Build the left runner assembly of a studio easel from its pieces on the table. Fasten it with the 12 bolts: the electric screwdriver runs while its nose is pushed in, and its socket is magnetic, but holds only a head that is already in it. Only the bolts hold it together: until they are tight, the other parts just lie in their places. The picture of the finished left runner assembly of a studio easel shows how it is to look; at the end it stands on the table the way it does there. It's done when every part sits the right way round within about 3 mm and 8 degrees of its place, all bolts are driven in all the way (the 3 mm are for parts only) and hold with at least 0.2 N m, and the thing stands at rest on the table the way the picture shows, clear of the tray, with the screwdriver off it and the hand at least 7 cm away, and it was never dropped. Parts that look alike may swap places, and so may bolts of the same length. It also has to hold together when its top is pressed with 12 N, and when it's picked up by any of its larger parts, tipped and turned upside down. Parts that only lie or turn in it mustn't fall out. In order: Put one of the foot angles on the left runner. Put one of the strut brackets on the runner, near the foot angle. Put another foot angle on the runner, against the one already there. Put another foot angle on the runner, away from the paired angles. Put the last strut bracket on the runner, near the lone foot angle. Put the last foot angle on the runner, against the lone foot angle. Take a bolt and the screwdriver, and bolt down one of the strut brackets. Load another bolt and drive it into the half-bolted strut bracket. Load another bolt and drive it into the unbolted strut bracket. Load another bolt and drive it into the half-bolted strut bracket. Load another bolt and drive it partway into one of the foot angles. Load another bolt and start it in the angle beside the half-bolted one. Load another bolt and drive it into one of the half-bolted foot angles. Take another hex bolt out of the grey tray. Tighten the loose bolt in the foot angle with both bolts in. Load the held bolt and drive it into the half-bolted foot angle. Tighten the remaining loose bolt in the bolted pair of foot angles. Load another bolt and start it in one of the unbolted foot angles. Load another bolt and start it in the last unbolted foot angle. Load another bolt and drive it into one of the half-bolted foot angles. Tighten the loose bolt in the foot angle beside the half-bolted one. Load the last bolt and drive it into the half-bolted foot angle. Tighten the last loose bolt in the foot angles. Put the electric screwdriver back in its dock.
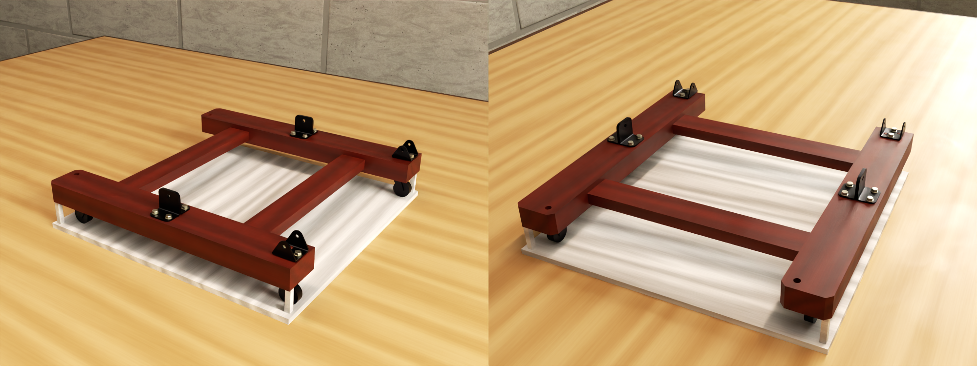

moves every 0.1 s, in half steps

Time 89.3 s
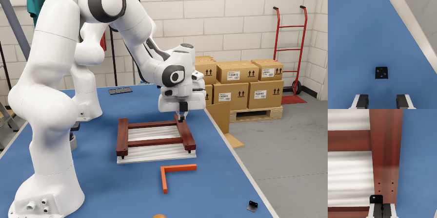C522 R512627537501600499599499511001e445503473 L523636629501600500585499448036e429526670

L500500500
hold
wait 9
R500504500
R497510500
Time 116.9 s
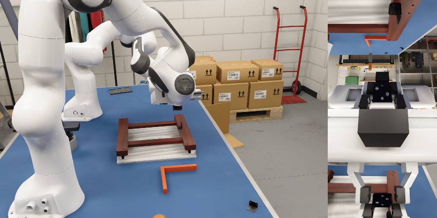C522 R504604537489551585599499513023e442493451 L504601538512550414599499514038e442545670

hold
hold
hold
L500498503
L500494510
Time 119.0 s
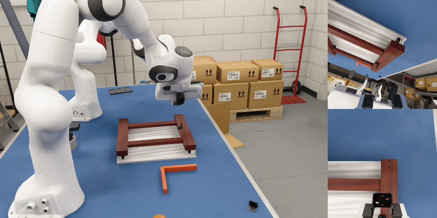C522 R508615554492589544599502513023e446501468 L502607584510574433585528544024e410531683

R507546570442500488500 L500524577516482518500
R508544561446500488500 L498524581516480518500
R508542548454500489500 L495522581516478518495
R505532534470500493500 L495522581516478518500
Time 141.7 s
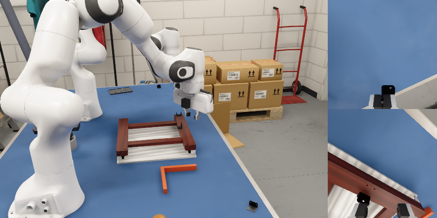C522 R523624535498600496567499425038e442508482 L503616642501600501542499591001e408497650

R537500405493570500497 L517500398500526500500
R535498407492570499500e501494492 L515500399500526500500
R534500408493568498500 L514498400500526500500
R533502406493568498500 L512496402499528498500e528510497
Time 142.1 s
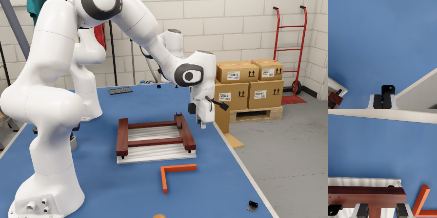C522 R530624515496600493520494402035e443506479 L506616620500600501559499581001e414498647

R534502405493570498500 L510498403497528500500
R533502406490568497500 L510502406498526501500
R534500408490568497500 L510502403500526500500
R537496408492568496505 L512500402500526500500
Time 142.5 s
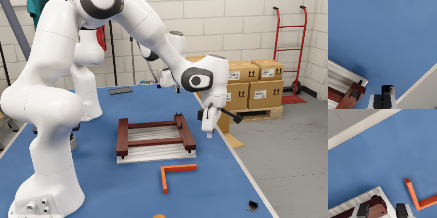C522 R538624492493599491462489408035e445506477 L509616597501600501576499565001e421500645

R539496404492570496500e515510504 L512498402500528500500
R539498404491570494500 L512500402500528500500
R537500408491568494497 L511502404500526500500e548524484
R535500407491568494500 L512500402499526498500
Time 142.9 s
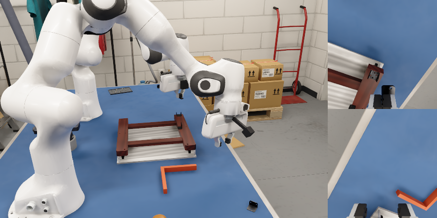C522 R546623472492599489420487441040e449509478 L511616576500600501587499549001e431504641

R534500408491568494500 L514500400499526498500
R534500408490568493500 L514502398500528500500
R535502409490568493500 L514506400500526500500e555536467
R537508408490568493500 L510512403499526498500
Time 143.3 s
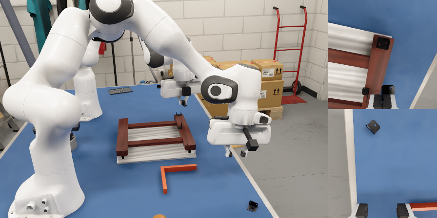C522 R554624452490599486401489490037e455514478 L514617555500600500595500531001e443511635

R537514408490568493500e542544506 L510520406499526498500
R534526415488568491500 L508530417499524498500
R532538422488566491500 L508540434500520500500
R525550437491558492500 L508536457500514497500
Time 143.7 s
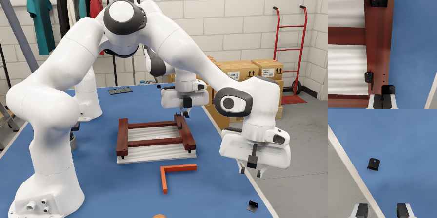C522 R561630435488598484408496540037e465524479 L516624539500600500599500514001e453520626

R516554451492548493500 L505526476500508497500
R510546473494530495500 L503512490
R507532485498514497500
R504516495499504498500
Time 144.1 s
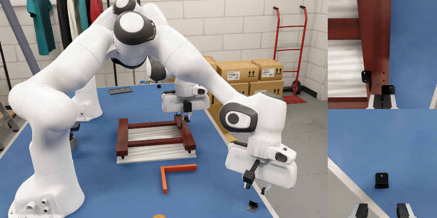C522 R563639429488598483418500558037e471533479 L516627536501600501599499512001e455522623

hold
hold
hold
L500500500
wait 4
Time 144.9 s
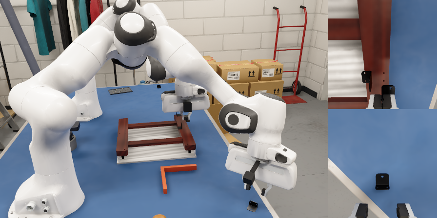C522 R563639429488598483418500557037e472533479 L516627536501600500599499512001e455522624

hold
L500504500
L500512500
L500522500
L500530500
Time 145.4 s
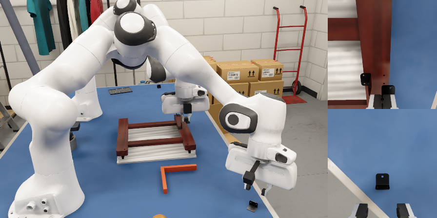C522 R563639429488598483418500557037e472533479 L516628536501600500599499512001e456523623

L500530500
L500520500
L501512502
L501508502e504508505
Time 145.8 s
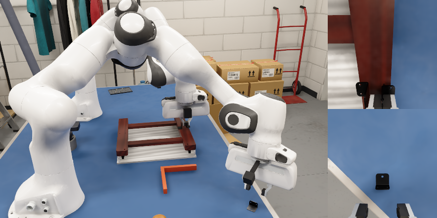C522 R563639429488598483418500557037e472533479 L516634537501600500599499512001e457526622

hold
L500502500
L500502500
L498504501
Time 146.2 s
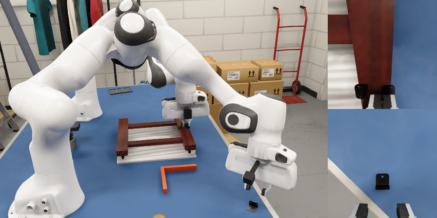C522 R563639429488598483418500557037e472533479 L516635537501600500599499512001e458527623

hold
L498502501500500500514
L500502500500500500507
hold
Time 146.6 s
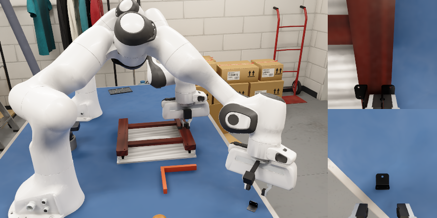C522 R563639429488598483418500557037e472533479 L516635537501600500599499512003e458527623

hold
hold
hold
hold
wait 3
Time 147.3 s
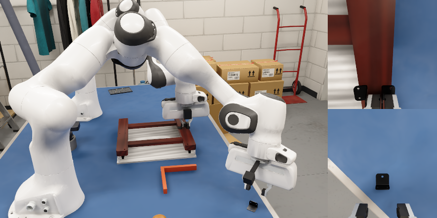C522 R563639429488598483418500557037e472533479 L516635537501600500599499512006e458527623

L500498500
L500492500
L500484500
L501474502
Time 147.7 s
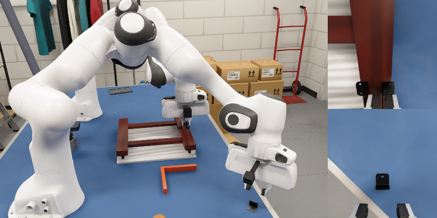C522 R563639429488598483418500557037e472533479 L516633537501600500599499512006e457526623

L501470502
L502474499
L500484497
hold
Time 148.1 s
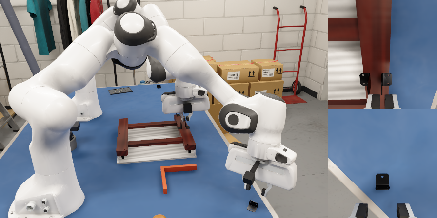C522 R563639429488598483418500557037e472533479 L516628537501600500599499512006e455523624

L498498501500500500507
hold
L494500499500500500520
L490500500
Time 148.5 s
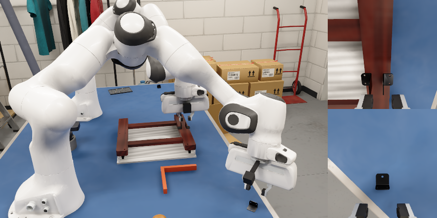C522 R563639429488598483418500557037e472533479 L516628537501600500599499512024e455523624

L488500501498498501507
L493500500
L494500499
hold
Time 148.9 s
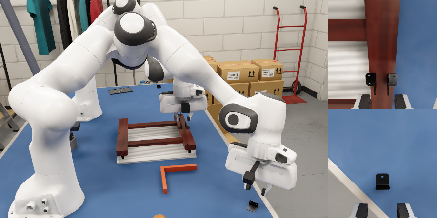C522 R563639429488598483418500557037e472533479 L514628537501600500599499513031e455522624

hold
hold
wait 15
L500506500
L500512500
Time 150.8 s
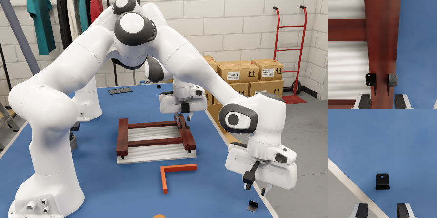C522 R563639429488598483418500557037e472533479 L514629537501600500599499513031e455522624

L500522500
L501528502
L500528503
L500518500
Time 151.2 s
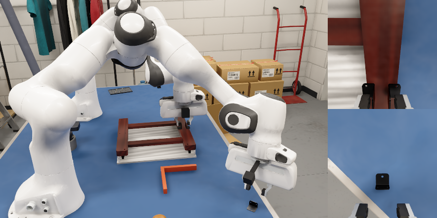C522 R563639429488598483418500557037e472533479 L514634537501600500599500513031e456525623

L499510498e507510502
L500508500
L500506500
L502504499
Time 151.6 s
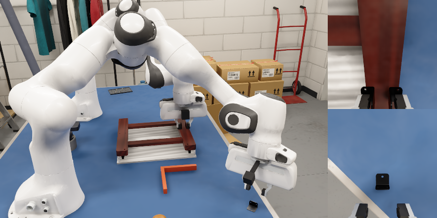C522 R563639429488598483418500557037e472533479 L514635537501600500599499513031e457526624

hold
L500502500
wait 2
L501500502500500500482
hold
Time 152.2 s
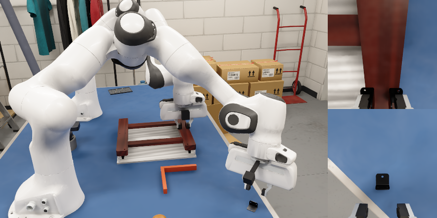C522 R563639429488598483418500557037e472533479 L514636537501600500599499513031e458526623

hold
hold
hold
hold
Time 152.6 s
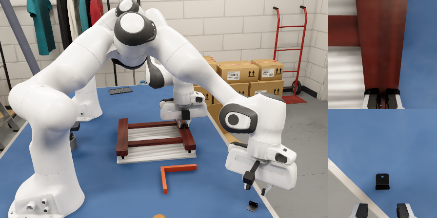C522 R563639429488598483418500557037e472533479 L514636537501600500599499513013e458526624

L500500500500500500495
hold
L500500500500500500494
hold
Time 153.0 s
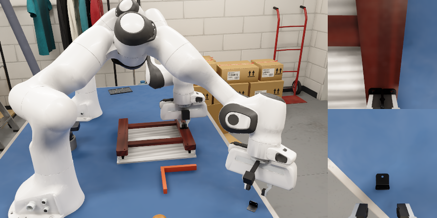C522 R563639429488598483418500557037e472533479 L514636537501600500599499513003e458526624

hold
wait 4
L500500500500500500515
L500500500500500500509
hold
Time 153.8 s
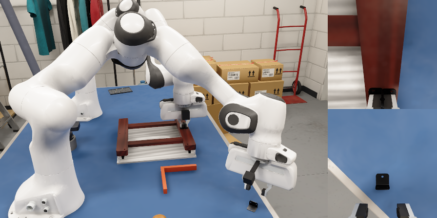C522 R563639429488598483418500557037e472533479 L514636537501600500599499513003e458526624

hold
hold
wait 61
R500504500
R501510502
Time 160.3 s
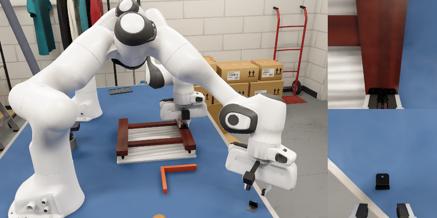C522 R563639429488598483418500557037e472533479 L514636537501600500599499513012e458526624

R501518502
R501526502
R499528498500498500500
R498520497
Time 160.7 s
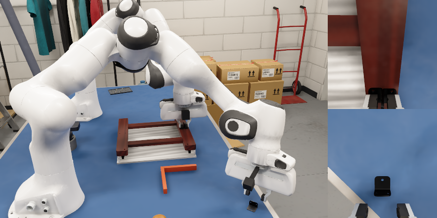C522 R563644429488598483418500557037e473536479 L514636537501600500599499513012e458526624

R499512498
R499510498
R498510497
R498510497
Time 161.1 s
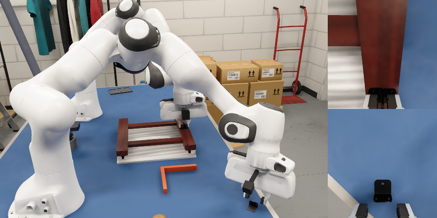C522 R563646428488598483418500557037e474537478 L514636537501600500599499513012e458526624

R497510500
R497510500
R499510498
R499508498
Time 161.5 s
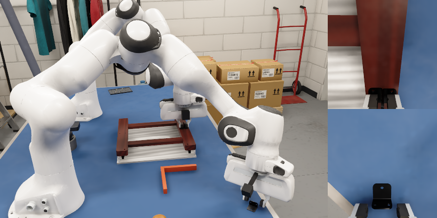C522 R562648428488598483418500557037e474538478 L514636537501600500599499513012e458526624

R500506500
R500504500
R500504500
R502504499
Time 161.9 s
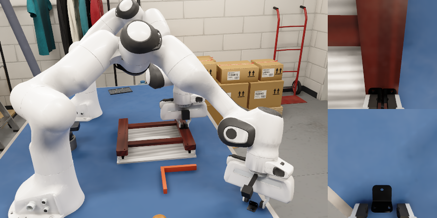C522 R562650428488598483418500557037e475539478 L514636537501600500599499513012e458526624

Re501506504
hold
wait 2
R500500500500500500485
hold
